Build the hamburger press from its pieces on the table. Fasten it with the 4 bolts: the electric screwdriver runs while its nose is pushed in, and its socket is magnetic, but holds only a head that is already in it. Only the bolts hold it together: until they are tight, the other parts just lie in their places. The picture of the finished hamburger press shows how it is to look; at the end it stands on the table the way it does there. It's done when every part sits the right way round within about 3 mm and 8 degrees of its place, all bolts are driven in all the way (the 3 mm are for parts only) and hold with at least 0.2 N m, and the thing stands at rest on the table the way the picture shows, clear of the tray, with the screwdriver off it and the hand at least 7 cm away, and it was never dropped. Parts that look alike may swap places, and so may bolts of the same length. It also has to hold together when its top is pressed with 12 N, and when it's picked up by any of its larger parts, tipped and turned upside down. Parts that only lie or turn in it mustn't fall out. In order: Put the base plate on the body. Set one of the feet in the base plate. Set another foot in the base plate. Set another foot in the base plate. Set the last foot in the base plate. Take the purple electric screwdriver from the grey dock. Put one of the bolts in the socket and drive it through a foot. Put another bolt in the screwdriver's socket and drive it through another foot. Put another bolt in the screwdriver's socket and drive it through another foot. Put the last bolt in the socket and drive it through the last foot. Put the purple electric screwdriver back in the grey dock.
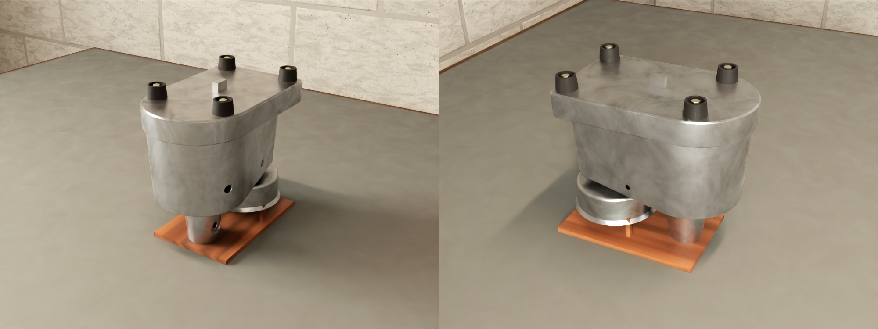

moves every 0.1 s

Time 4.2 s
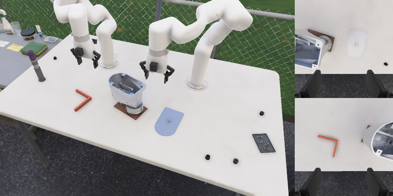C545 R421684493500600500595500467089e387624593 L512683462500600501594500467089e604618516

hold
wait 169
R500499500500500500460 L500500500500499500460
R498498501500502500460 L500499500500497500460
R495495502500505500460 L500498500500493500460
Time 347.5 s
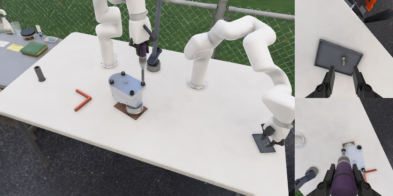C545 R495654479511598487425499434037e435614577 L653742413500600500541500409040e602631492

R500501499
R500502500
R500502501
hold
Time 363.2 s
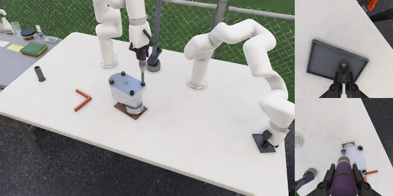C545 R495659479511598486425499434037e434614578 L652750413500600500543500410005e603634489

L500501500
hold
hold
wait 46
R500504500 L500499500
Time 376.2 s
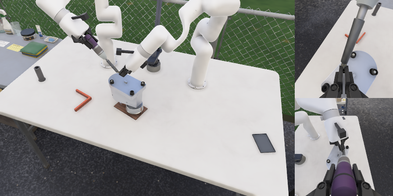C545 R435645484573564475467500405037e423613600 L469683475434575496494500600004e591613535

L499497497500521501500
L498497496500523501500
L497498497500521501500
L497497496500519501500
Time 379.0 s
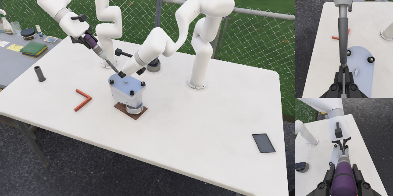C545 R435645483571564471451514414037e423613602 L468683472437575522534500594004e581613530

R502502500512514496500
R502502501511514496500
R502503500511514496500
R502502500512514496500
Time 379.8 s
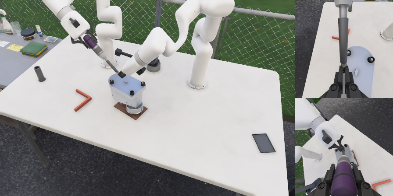C545 R435645483565567464426544448037e425614607 L468683472437575522534500594004e581613530

R502502500512514496500
R502503499512514496500
R502503499512514496500
R502502499511514496500
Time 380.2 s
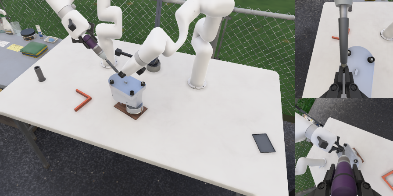C545 R435645483562569462421555472037e427614608 L468683472437575522534500594004e581613530

R501502500511514496500
R502502500509511497500
hold
hold
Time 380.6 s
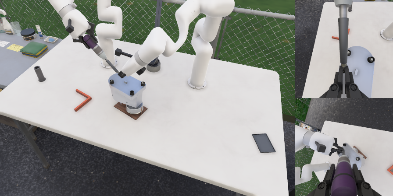C545 R435645483559571461421559487037e428614609 L468683472437575522534500594004e581613530

hold
R502502500501500500500
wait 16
L500499500
L501501500
L502502500
R501502499500500500500 L503504499
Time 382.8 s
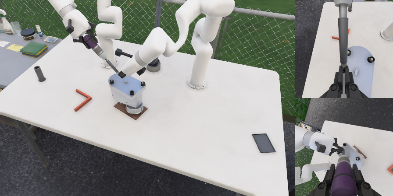C545 R435645483559571462421559487037e428614609 L469683472437574522534500594004e581613530

L503504498
R500500500 L503504498500499500500
L504504500500492499500
L504503502500485499500
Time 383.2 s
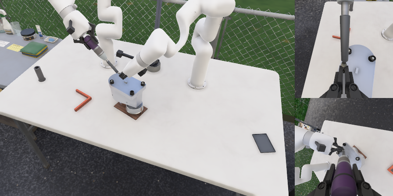C545 R435646483559571462420559487037e428614609 L470685472436574520530500595004e583613530

L503502504500481500500
L503503504500479500500
L503504504499479500500
L502503504499481500500
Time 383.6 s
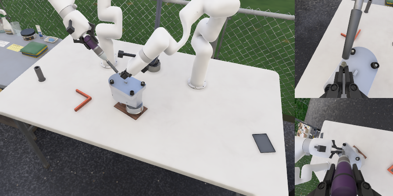C545 R435646483559571462420559487037e428614609 L471686473433574501502500600004e590613533

L500503503500487500500
hold
hold
hold
hold
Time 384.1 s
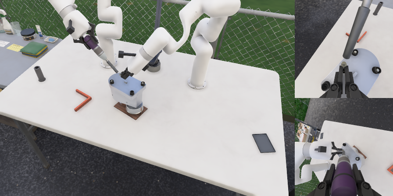C545 R435646483559571462420559487037e428614609 L471686474434574494490500600004e591613535

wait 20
L498498500
L497497499500500499500
L495496499500500498500
L496495500
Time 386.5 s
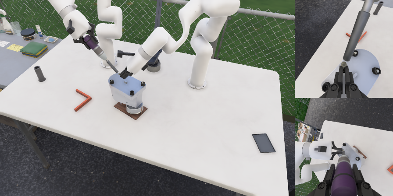C545 R435646483559571462420559488037e428614609 L470685474435575494490500600004e590613535

L496495501
L497495501
L497496501
L498496502
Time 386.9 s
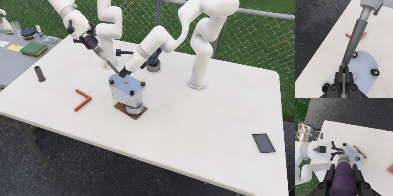C545 R435646483559571462420559487037e428614609 L469684474435576494490500600004e589613535

L499496503
L500497504
L500498504
L499499502499506500500
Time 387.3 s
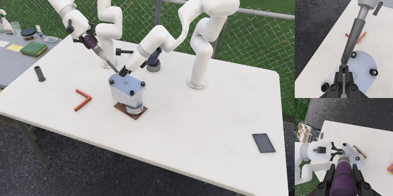C545 R435645483559571462420559487037e428614609 L469683475435576494490500599004e590613535

L498498499500516500500
L498498496500521501500
L498497494500522501500
L497498495500520501500
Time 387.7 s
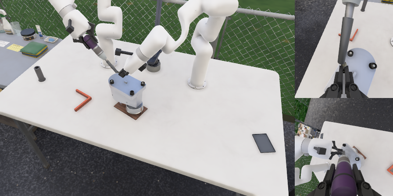C545 R435645483558571461420559488037e428614609 L468684474436576510516501599004e586613532

L497497495501518501500
L498497496501513501500
hold
hold
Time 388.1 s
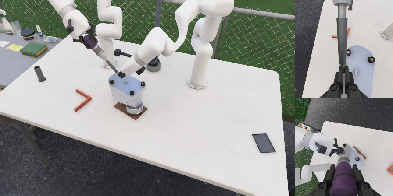C545 R435645483559571461420559488037e428614609 L468683472438576522533500594004e580613530

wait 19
L500499500
L501500499
L501502499
L502503498
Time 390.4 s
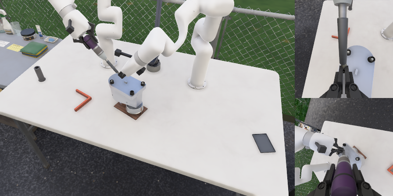C545 R435646483559571461420559488037e428614609 L468684472438575522533500594004e580613530

L503504499
L504504499500499500500
L504504501500493500500
L504504502500485500500
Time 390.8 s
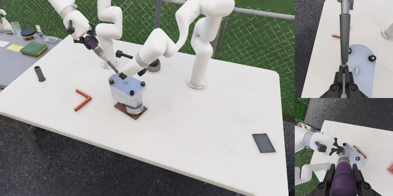C545 R435646483559571462420559487037e428614609 L470685472437575520530500595004e582613530

L504503503500480500500
L503503504499479499500
L502502504499479500500
L501503504500481500500
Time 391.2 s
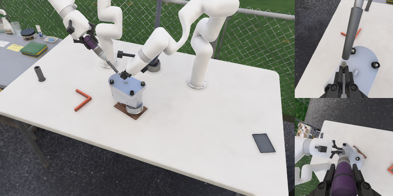C545 R435646483559571462420559487037e428614609 L471686473435576501502500600004e589613534

L502503502500487500500
L500501502
hold
L500500500500500500500
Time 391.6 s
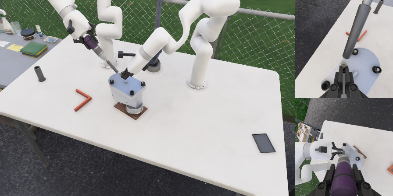C545 R435646483559571462420559487037e428614609 L471687474435576493490500600004e590613535

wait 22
L499499500
L498498500
L497497500
L497496499
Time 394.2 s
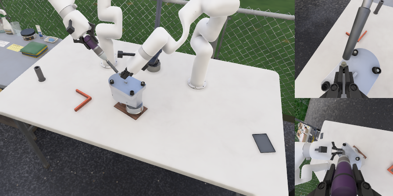C545 R435646483559571462420559487037e428614609 L470686474435576493490500600004e590613535

L496495499500500501500
L497494500
L497495501
L497495501
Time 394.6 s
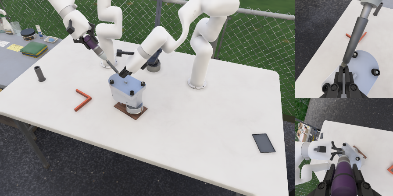C545 R435646483559571462420559487037e428614609 L469684474434575493490500600004e590613535

L497497502
L498497503
L499497504
L500498504
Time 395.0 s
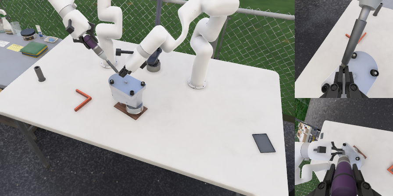C545 R435645483559571462420559487037e428614609 L469683475435575493490500600004e590613535

L499499502500504500500
L499499499500512500500
L499498497500520501500
L499498497500523501500
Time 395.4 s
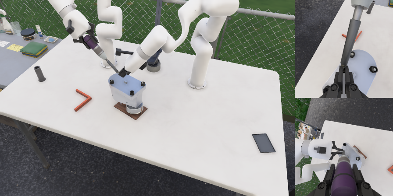C545 R435645483559571462421560487037e428614609 L469683474434575503505500600004e588613533

L498498497500521500500
L498498496500518500500
L499499496500514500500
hold
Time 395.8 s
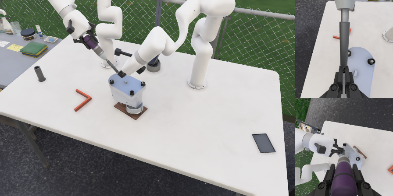C545 R435646483559571461421559488037e428614609 L468683473437575520531500595004e581613531

hold
hold
hold
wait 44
L500500500500500501514
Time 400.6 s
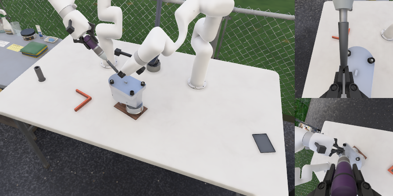C545 R435646483559571461421560487037e428614609 L468683472438575521533500594004e581613530

L500500500500500501512
hold
hold
L500501500
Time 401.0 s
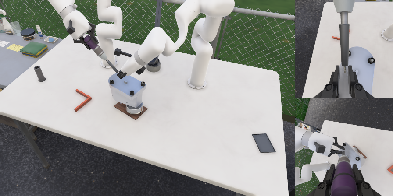C545 R435646483559571462420559487037e428614609 L468683472437575521533501594018e581613530

hold
L501499499
L504495498
L509491496500500499522
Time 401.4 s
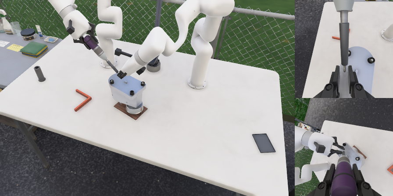C545 R435646483559571462420559488037e428614609 L468682472437575521533501594018e581613530

L514488495499500497500
R500496500499500501500 L520486491498500495500
R501493499499501502500 L528485485498500493500
R506488497497501506500 L536488478497500491500
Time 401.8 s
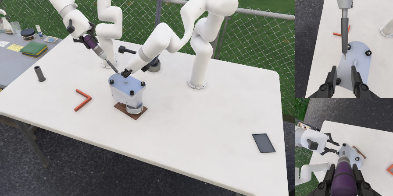C545 R435645483558572461419558487037e428614609 L476677468442579520533501594036e586613531

R513486495496501510500 L543491474497500489500
R523485491495501515500 L546493473497501488500
R532488487496502519500 L548494471496500488500
R540492484498501521500 L547496470496500488500
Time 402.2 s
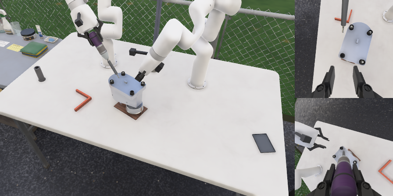C545 R444640479541580456409539486037e431615610 L495673457455588515533501594040e589613532

R544496483501500520500 L547498470496500488500
R543500482504500518500 L547500470497501488500
R544503482506499517500 L549499470497501488500
R542505484508498515500 L549500470496500488500
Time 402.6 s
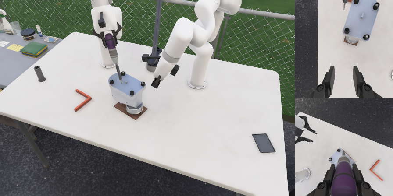C545 R461640472518590460402514487037e433613599 L514673445469594511533500594040e587613531

R538507486509498511500 L547501471496500488500
R533508489509498508500 L544503472496500488500
R526510490509499506500 L540505474497500489500
R520511492508499504500 L537507476497500489500
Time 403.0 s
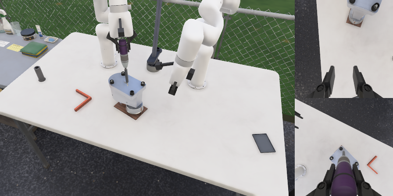C545 R475644467505596473401502486037e432614579 L533673434484599505533500594040e585613529

R514512495507499502500 L529508481497500490500
R510509497505499501500 L521508485497501492500
R505507499504499501500 L516509488497500493500
R500504499 L510509492498500494500
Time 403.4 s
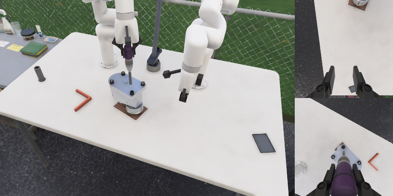C545 R479649466503598481401500485037e433616570 L543677427496600502533500594040e582613527

L506507496499500496500
R501500501 L503506498
L501502499499500499500
hold
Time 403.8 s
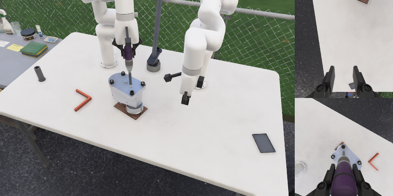C545 R479649466503598482401500485037e433616570 L545679426500600501533500594040e581613526

hold
hold
hold
hold
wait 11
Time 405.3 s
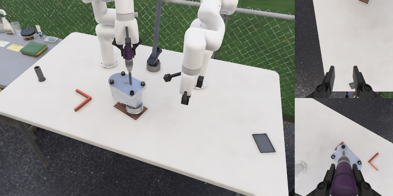C545 R479649466503598482401500485037e433616570 L544679426500600500533500594040e581613527

hold
hold
hold
hold
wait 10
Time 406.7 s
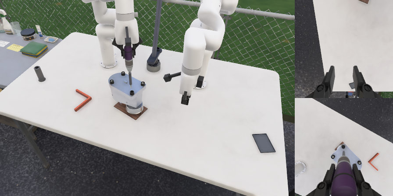C545 R479649466503598482401500485037e433616570 L544679426500600500533500594040e581613527

hold
hold
hold
hold
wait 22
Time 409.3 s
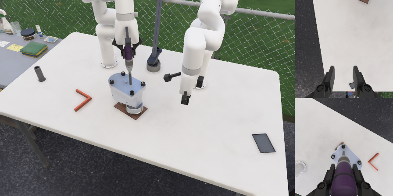C545 R479649466503598482401500485037e433616570 L544679426500600500533500594040e581613527

R500499499
R500499498
R500499497
R501500496
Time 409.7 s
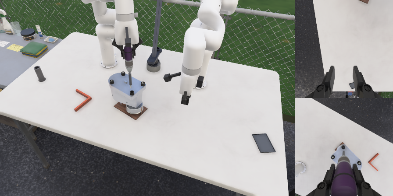C545 R479649465503598482401500485037e433616569 L545679426500600500533500594040e581613527

R501500495
R501500495
R501498495
R502500495
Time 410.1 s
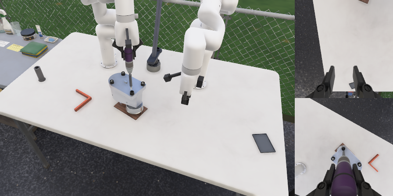C545 R480649463503598482401500485037e433617567 L545679426500600500533500594040e581613527

R501500495
R501499496
R501499496
R502501496
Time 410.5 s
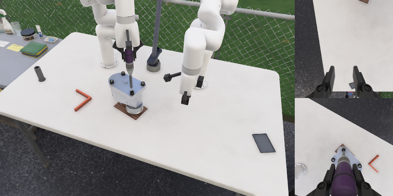C545 R480650461503598482401500485037e433618564 L545679426500600500533500594040e581613527

R501501497
R501501499
R500502500
R499502501
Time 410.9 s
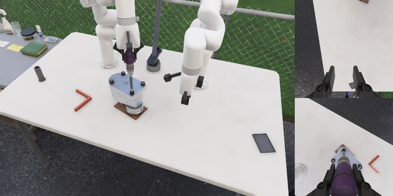C545 R481651460503598482401500485037e433618564 L545679426500600500533500594040e581613527

R499500501
R500501500
R500502500
R500502500
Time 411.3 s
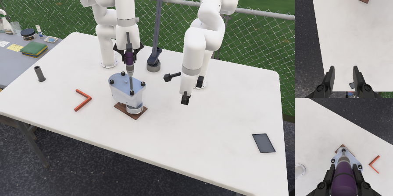C545 R481652460503598482401500485037e433618564 L545679426500600500533500594040e581613527

R500501500
R500501500
R499502500
R499503499
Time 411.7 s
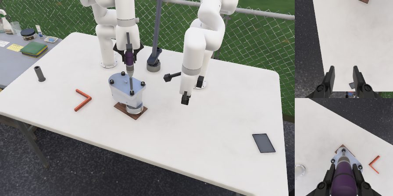C545 R481652460503598481401500485037e433618565 L545679426500600500533500594040e581613527

R500499500
R500499500
hold
hold
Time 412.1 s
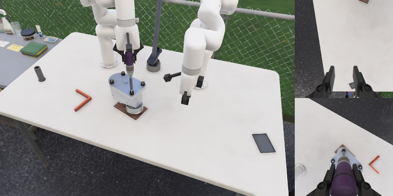C545 R480653460503598482401500485037e433618564 L545679426500600500533500594040e581613527

hold
hold
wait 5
R499499500
R499500499
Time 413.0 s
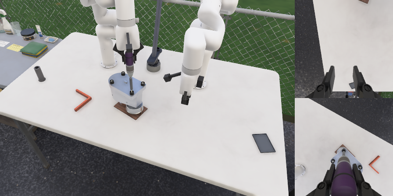C545 R480653460503598482401500485037e433618565 L545679426500600500533500594040e581613527

R499502499
R500502499
R500502500
R499501500
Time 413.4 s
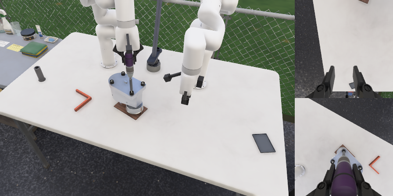C545 R480654460503598482401500485037e433618564 L545679426500600500533500594040e581613527

R499502500
R499501500
R500501501
R500501501
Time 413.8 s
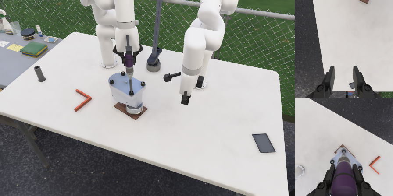C545 R480655460503598481401500485037e433617565 L545679426500600500533500594040e581613527

R500501500
R500502500
R500502500
R500501500
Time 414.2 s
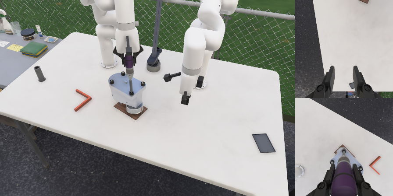C545 R480656460503598482401500485037e433617565 L545679426500600500533500594040e581613527

R500500500
R500501500
hold
R500499500
